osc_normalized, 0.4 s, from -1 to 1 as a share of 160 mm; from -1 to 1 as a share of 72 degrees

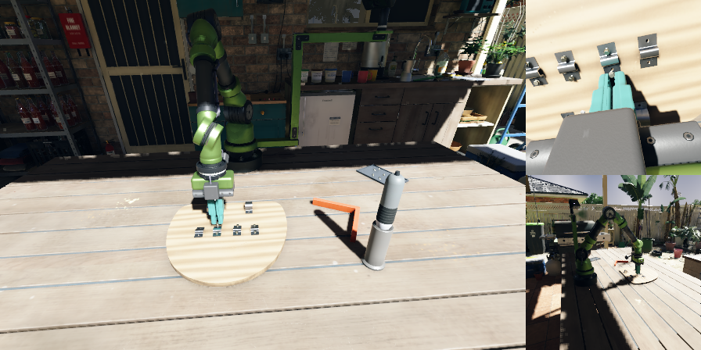R 400 -59 38, 6 -1 -100, -3 -100 1, 6. Camera 906 29 422, -88 5 -47, 7 100 -2

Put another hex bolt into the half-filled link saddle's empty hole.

[0.000, 0.000, -0.029, 0.000, 0.000, 0.000, 0.92]
